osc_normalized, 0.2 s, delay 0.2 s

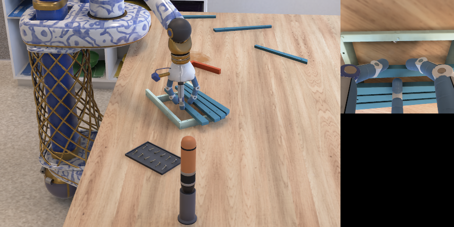R 396 -525 42, 5 3 -100, 1 100 3, 33, tips 0 -24 146, 21 12 146, -22 13 147. Base. Camera 483 -2168 903, -7 87 -48, 100 8 0

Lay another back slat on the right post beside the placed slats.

[-0.001, -0.001, 0.004, 0.017, -0.035, -0.013, 0.21, 0.000, -0.068, 0.001, 0.055, 0.032, 0.000, -0.059, 0.035, 0.000, 0.000, 0.000, 0.000]
